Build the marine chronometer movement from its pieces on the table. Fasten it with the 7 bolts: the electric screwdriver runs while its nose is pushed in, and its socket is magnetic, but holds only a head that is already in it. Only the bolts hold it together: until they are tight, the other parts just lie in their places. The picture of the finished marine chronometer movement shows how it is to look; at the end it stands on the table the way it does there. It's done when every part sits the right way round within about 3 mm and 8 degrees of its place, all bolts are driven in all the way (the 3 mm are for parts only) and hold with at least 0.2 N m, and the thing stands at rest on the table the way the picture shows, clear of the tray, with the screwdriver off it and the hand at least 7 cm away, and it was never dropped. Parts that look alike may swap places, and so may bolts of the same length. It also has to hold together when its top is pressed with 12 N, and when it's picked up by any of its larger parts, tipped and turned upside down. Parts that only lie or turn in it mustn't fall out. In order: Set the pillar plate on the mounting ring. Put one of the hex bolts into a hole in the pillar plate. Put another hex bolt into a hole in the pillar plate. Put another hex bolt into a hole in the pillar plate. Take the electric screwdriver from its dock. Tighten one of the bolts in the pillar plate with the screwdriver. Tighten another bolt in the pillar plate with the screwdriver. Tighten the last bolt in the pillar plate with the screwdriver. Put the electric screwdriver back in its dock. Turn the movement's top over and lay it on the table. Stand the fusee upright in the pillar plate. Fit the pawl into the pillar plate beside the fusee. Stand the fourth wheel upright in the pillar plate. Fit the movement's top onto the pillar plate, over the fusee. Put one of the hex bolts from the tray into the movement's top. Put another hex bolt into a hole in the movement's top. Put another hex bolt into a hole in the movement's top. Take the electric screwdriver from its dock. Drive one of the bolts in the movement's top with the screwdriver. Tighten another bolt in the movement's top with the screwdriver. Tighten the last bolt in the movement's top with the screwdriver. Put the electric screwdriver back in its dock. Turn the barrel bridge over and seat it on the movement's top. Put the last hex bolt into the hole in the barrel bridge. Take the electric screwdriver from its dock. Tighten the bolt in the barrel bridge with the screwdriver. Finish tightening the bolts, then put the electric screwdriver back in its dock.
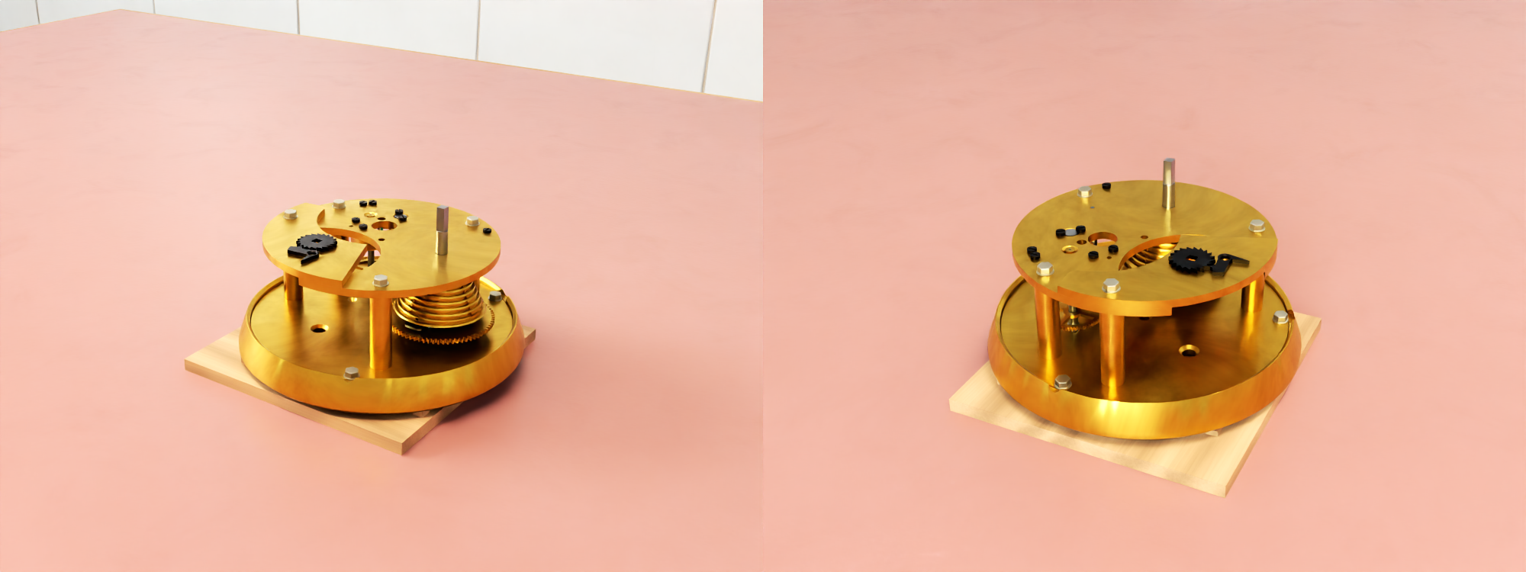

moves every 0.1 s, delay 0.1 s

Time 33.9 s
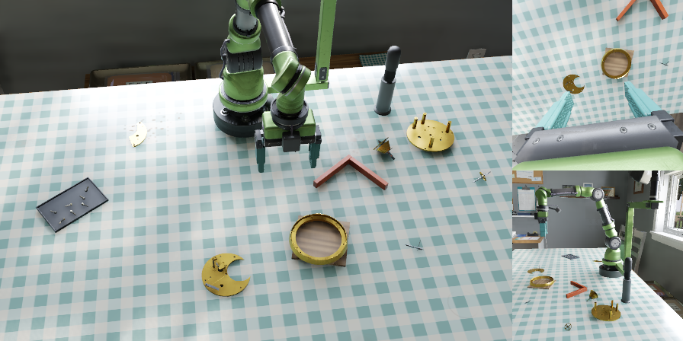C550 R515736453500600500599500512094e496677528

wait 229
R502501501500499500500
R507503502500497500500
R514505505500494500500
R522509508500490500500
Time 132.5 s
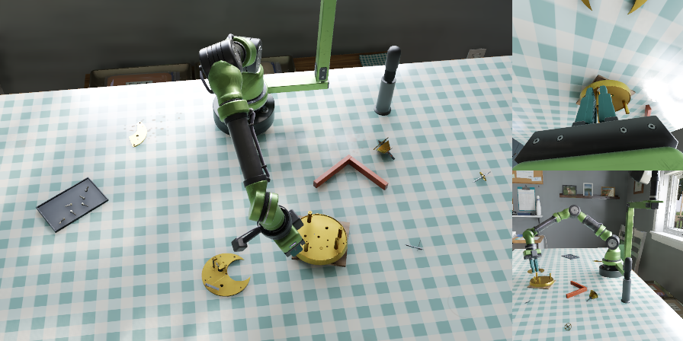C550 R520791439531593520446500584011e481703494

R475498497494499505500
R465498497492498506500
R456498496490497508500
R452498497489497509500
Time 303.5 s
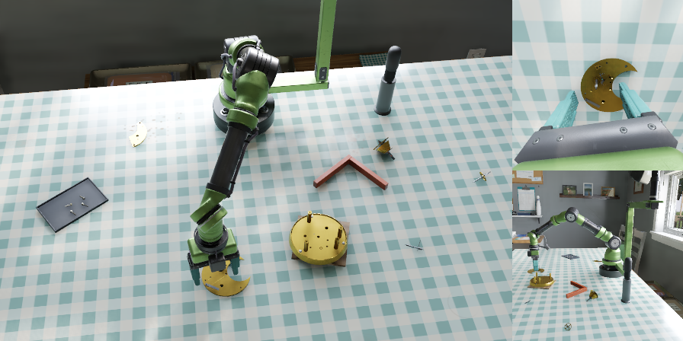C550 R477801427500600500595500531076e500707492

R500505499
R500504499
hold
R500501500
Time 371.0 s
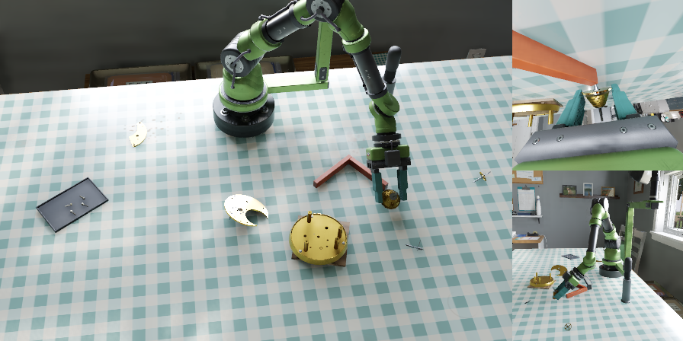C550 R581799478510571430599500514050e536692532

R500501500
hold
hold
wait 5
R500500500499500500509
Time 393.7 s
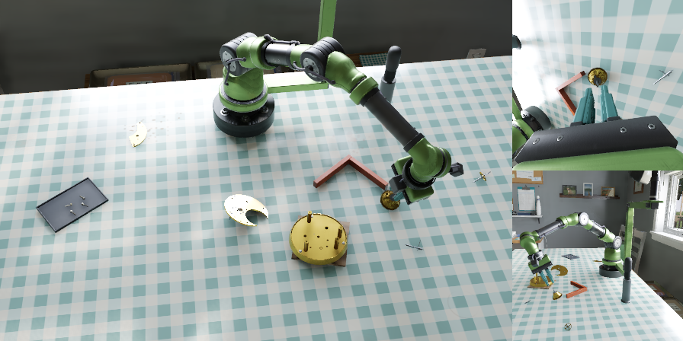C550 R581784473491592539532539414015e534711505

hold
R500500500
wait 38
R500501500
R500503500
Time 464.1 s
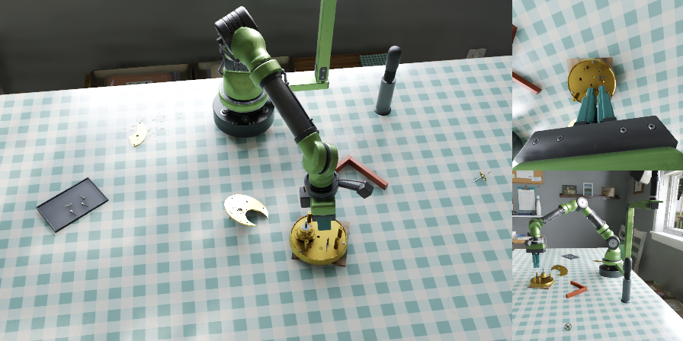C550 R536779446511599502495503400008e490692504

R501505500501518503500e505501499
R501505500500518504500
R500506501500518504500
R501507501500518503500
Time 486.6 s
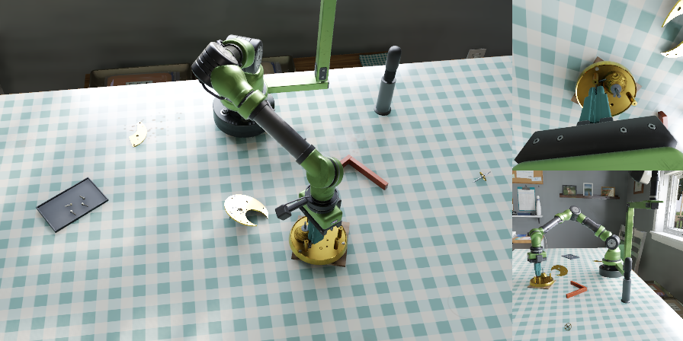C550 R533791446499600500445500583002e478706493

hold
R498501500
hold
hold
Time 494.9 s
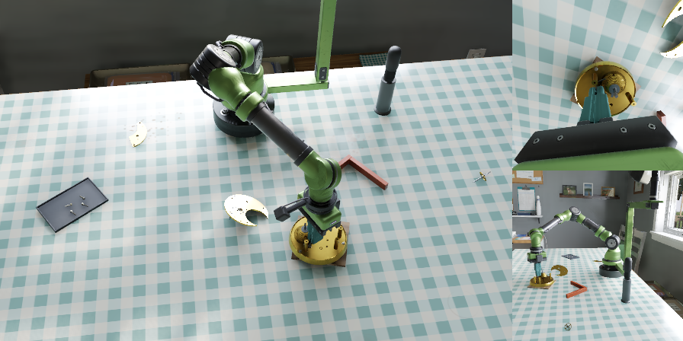C550 R532791446500600501444499583002e477707493

hold
R499503499
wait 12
R499502498
hold
R500501498
hold
R499501499
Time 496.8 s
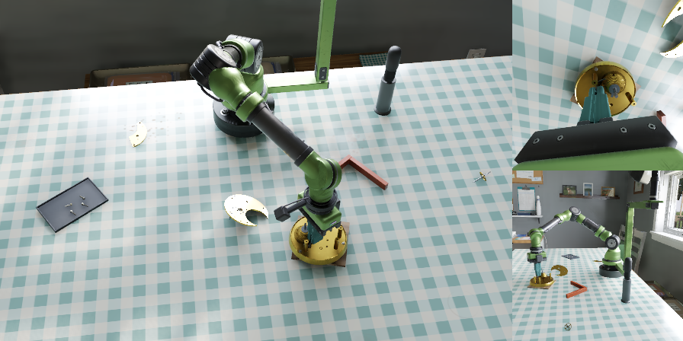C550 R532791446500600502445499583002e477707493

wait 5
R499502498
R499502499
R499503499
hold
hold
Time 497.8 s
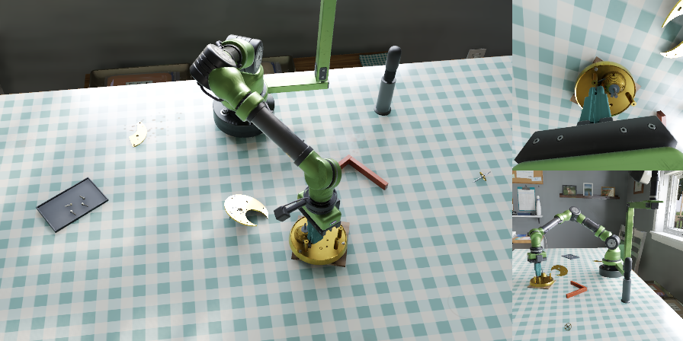C550 R532791446500600501444499583002e477707493

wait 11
R500502498
hold
R500501499
hold
hold
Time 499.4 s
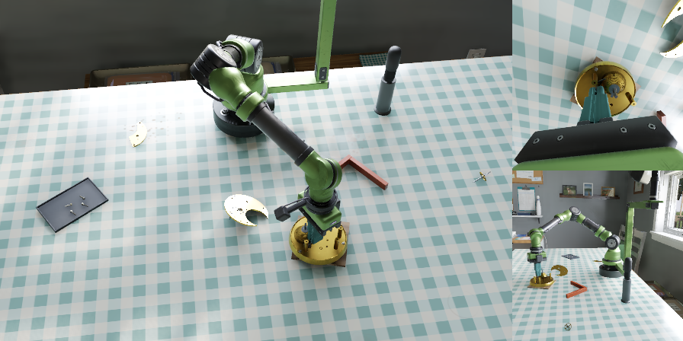C550 R532791446500600501444499583002e477707493

hold
R500501500
R499501499
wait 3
R500501498
hold
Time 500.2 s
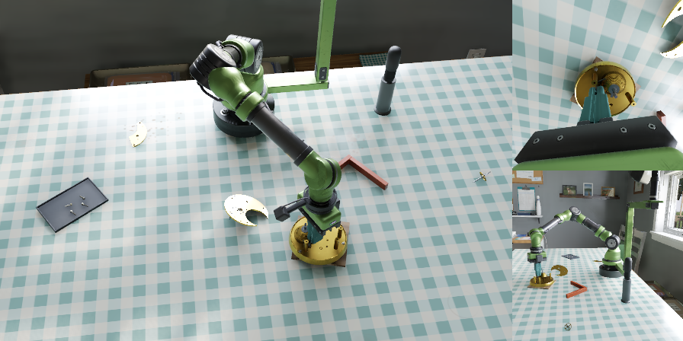C550 R532791446500600501444499583002e477707493

R500502498
R500503499
hold
hold
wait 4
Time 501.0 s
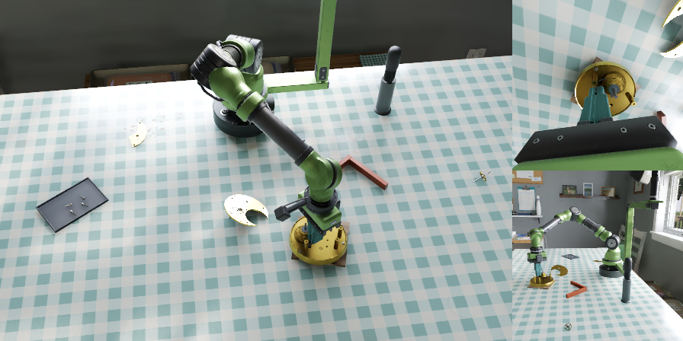C550 R532791446500600501444499583002e477707493

hold
hold
hold
hold
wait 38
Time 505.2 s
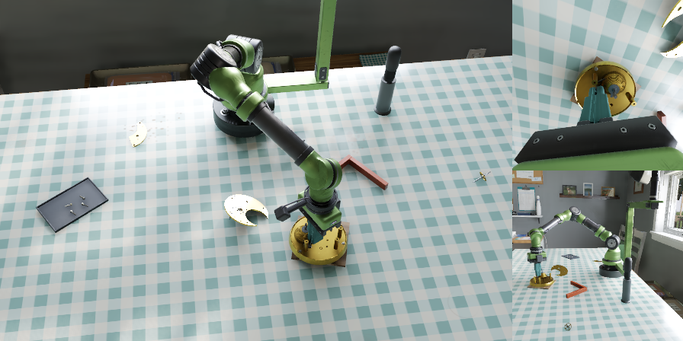C550 R533791446500600501444499583002e477707493

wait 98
R499502499
R499501499
R499500499
hold
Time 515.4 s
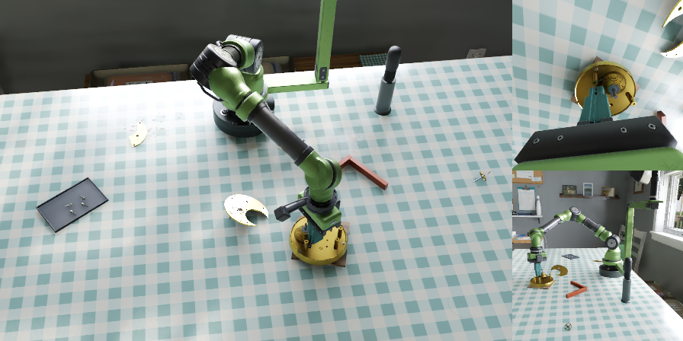C550 R532791446500600501444499583002e477707493

R499499500
hold
R500498499
hold
R500498499
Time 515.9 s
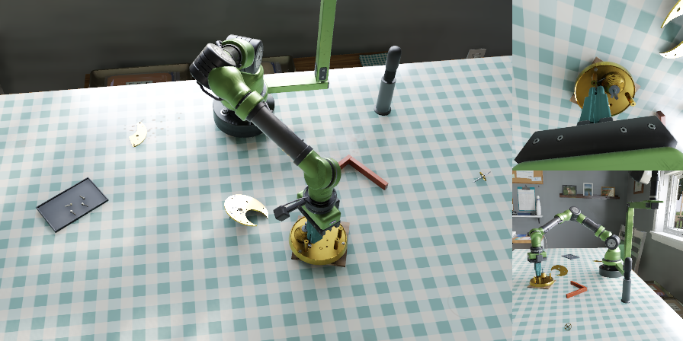C550 R532791446500600501444499583002e477706493

R500497499
R500497499
R500497499
R500497499
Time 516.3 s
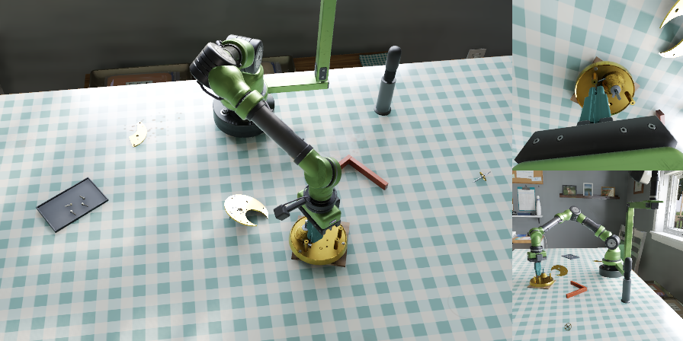C550 R532790446500600501444499583002e477706493

R500497499
hold
hold
hold
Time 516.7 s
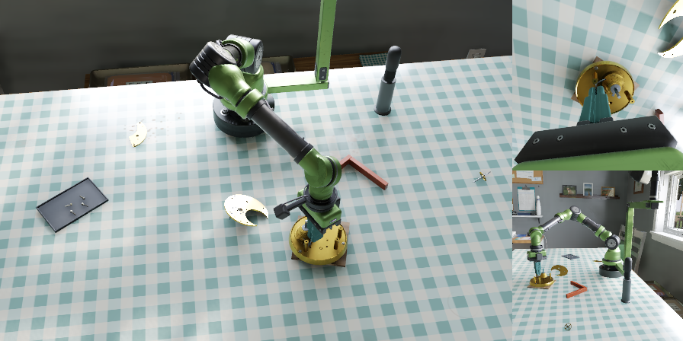C550 R532789446500600501444499583002e477706493

hold
hold
hold
hold
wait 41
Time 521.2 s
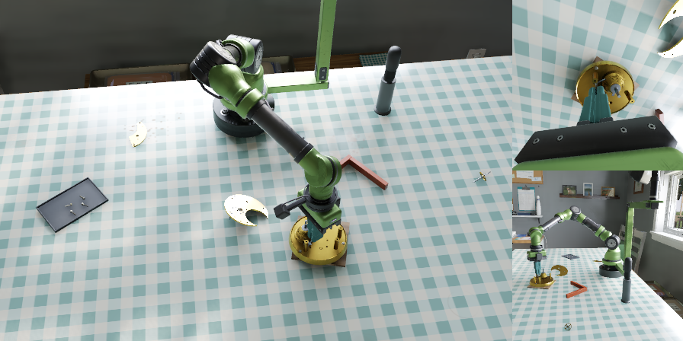C550 R532789446500600501444499583002e477706493

hold
hold
hold
hold
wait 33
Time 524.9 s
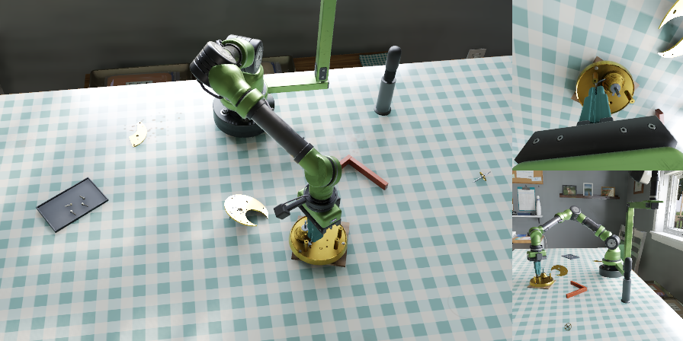C550 R532789446500600501444499583002e477706493

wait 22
R500499500
hold
hold
hold
hold
hold
hold
hold
hold
hold
hold
hold
hold
hold
hold
hold
R500498500
R501496500
R501494500
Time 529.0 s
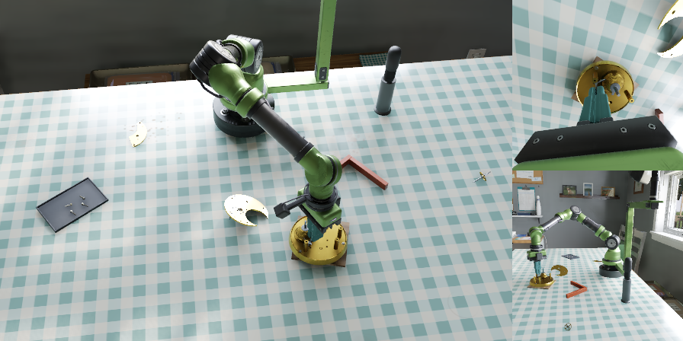C550 R532789446500600501444499583002e477705494

R501491501
R501488501
R501486501
R501486501
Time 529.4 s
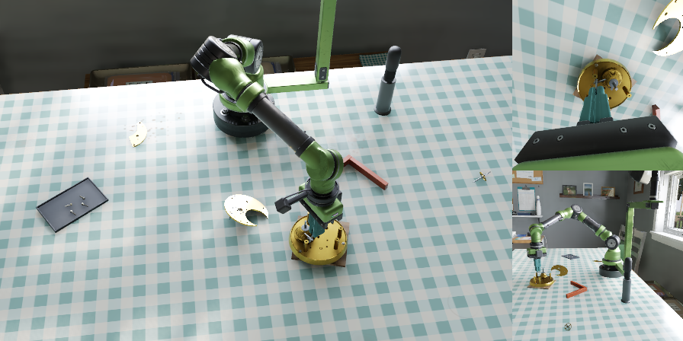C550 R533784446500600501444499583002e477703495

R501487500
R500490500
R500493500
R500496500
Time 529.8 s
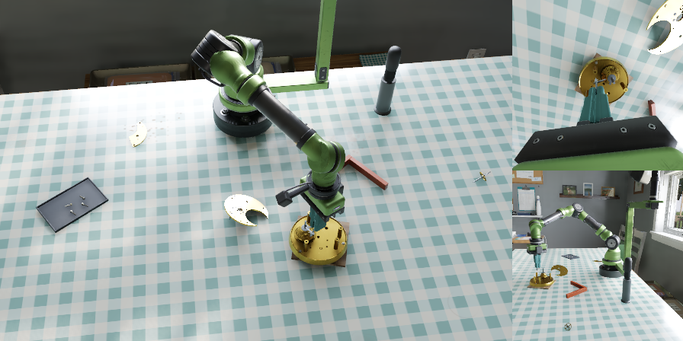C550 R533779446500600501444499583002e478701497

R500498500
hold
hold
hold
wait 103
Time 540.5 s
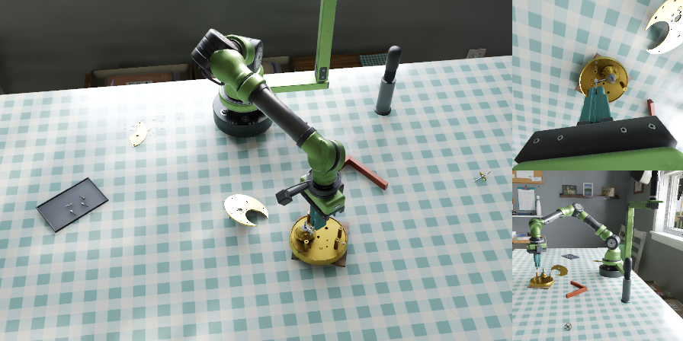C550 R533778446500600501444499583002e478701497

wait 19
R500499500500502500500
R500497500500505500500e499501499
R501495500500509501500
R501493499500512501500
R501492499500515502500
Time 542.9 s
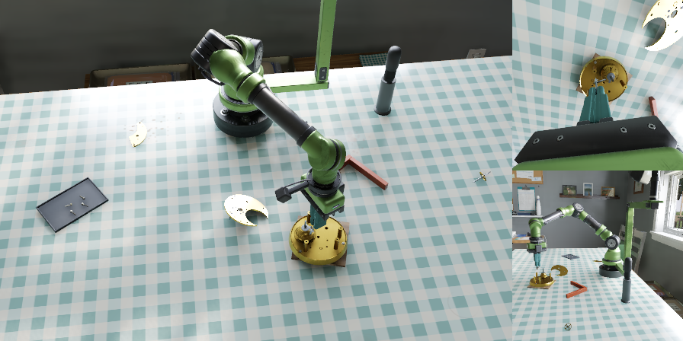C550 R533777446500600501451499587002e478701497

R500491500500518502500
R500492500499519502500
R501493500499518502500
R501494500500518502500
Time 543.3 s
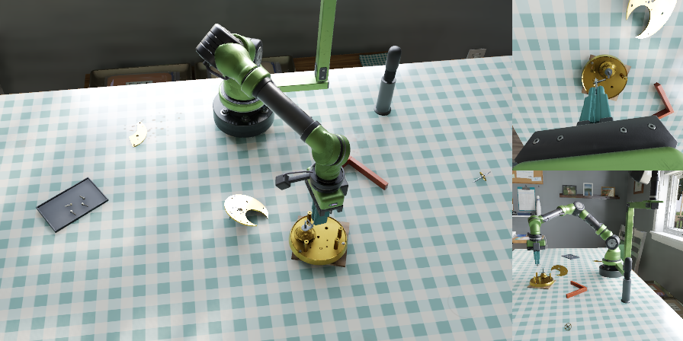C550 R533774446497600501475499597002e481698499

R500494499499519501500
R501495500499519501500
R500496500499518502500e504499500
R501496500499518502500
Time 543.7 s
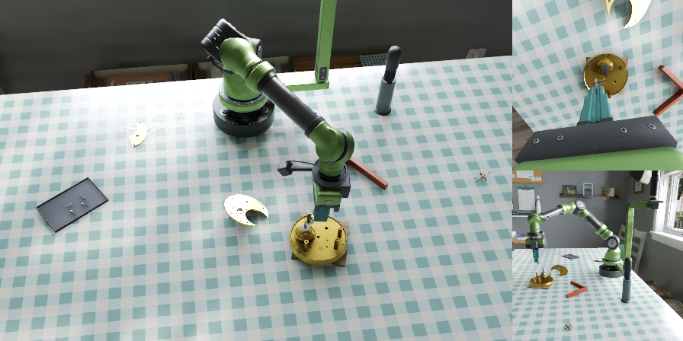C550 R534771446495600500503500600002e483696500

R501496500499518502500
R501497500499518502500
R501497500498519502500
R501497499498519502500
